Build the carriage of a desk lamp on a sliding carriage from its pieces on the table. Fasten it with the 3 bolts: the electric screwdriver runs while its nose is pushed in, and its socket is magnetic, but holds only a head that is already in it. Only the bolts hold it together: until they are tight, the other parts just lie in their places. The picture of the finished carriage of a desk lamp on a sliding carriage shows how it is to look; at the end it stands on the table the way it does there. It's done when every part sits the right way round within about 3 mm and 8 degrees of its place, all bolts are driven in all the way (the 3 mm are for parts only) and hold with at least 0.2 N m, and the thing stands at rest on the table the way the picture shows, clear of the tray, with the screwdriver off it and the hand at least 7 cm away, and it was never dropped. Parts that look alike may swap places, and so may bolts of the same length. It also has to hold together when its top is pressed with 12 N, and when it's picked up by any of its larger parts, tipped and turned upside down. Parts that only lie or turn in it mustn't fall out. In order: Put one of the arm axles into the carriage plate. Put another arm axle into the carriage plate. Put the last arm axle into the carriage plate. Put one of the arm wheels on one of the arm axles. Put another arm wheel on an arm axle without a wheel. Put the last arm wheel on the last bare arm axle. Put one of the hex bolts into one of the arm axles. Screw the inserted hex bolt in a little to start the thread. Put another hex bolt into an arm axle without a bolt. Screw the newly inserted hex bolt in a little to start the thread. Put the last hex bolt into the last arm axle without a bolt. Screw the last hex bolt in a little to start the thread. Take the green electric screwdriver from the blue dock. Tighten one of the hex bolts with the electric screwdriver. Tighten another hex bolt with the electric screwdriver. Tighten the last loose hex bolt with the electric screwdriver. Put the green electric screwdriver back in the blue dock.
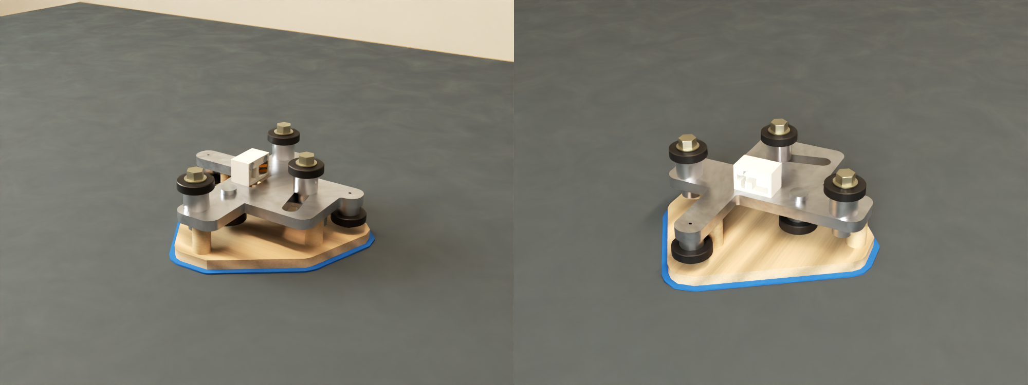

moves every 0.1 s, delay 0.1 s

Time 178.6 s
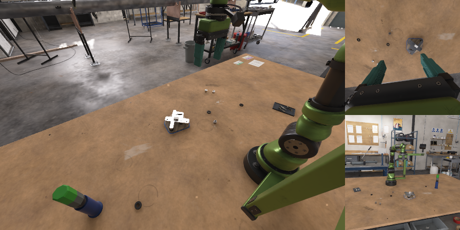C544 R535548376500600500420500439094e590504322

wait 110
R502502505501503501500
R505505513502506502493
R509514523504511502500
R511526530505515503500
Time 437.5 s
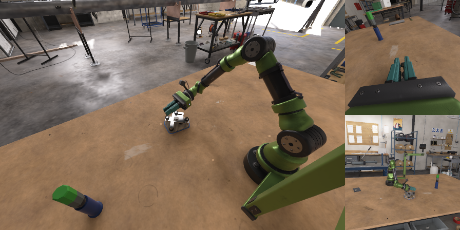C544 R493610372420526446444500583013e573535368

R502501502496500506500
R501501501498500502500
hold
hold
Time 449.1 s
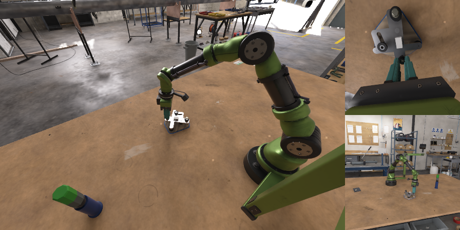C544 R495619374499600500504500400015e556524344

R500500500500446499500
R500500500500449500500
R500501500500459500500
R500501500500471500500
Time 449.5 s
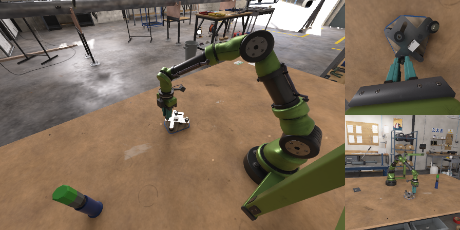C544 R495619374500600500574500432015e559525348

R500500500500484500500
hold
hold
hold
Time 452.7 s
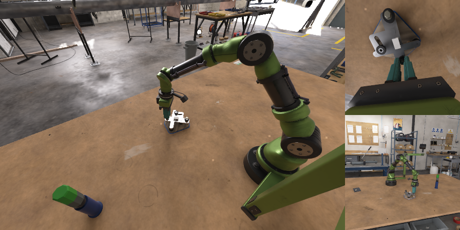C544 R495620374500600500469500405013e555525343

R500502499500556500500
R500502499500556500500
R500502499500556500500
R500502499500556500500
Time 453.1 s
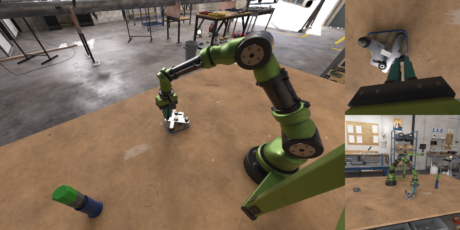C544 R495620374500600500409500458013e553525338

R500502499500556500500
R500502499500555500500
R500502499500555501500
R500502499500556501500
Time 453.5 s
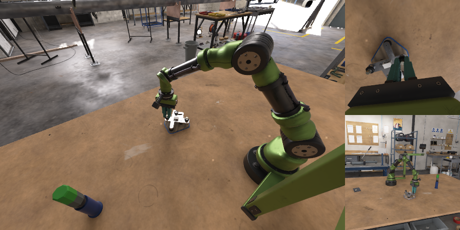C544 R495620374500600500407500537013e550525333

R500502499499555500500
R500502499499553500500
R500502499500545500500
R500502499500533500515
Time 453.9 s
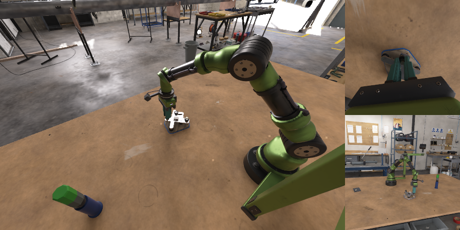C544 R495620374500600500461500592013e547526328

R500502499500519500504
hold
hold
R500501501500500500493
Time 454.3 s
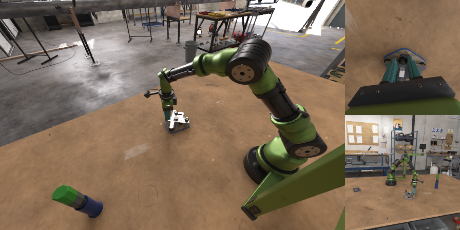C544 R495620374500600500483500599028e545527326

hold
R500500500
R500499500500490500496
R500500500500478500500
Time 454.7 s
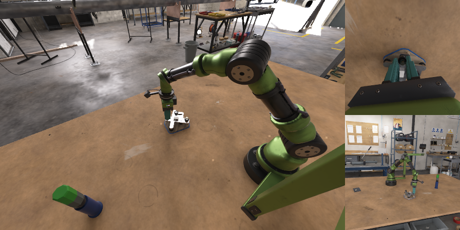C544 R495620374500600500482500598021e545527326

R500500500500464500500
R500500500500453500506
R500499500500447500514
R500499500500445500500
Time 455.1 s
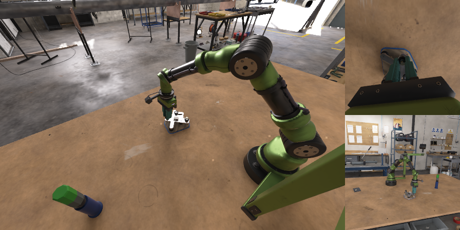C544 R495620374500600500431500572017e547526329

R500500500500445500500
R500500500500445499493
R500500500500445499493
R500500500500445500500
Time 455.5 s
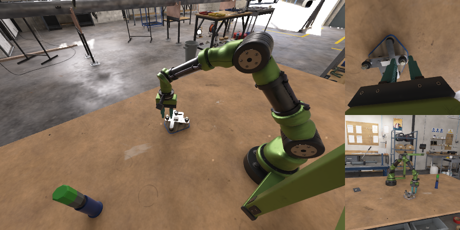C544 R495620374500600500400500498031e550525334

R501500500500445500494
R500499500500445500500
R500499500499445500500
R500500500500445500500
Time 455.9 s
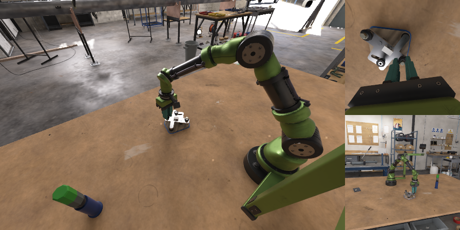C544 R495620374500600500433500426017e554524339

R500500500500444500500
R500500500500444500500
R500500500500445500500
R500500500500445500500
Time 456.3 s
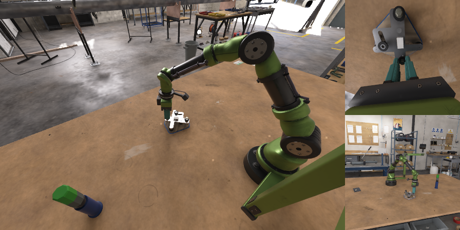C544 R495620374499600500509500400017e556525344

R500499500500446500500
R500499500500447500500
R500500500500456500500
R500501500500468500493
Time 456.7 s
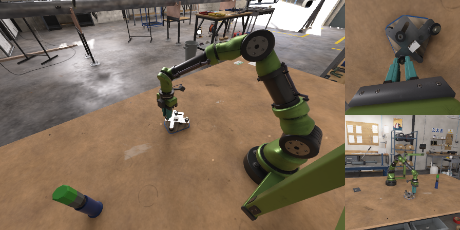C544 R495619374499600500577500436017e559525348

R500500500500482500500
hold
R500500501500500500495
hold
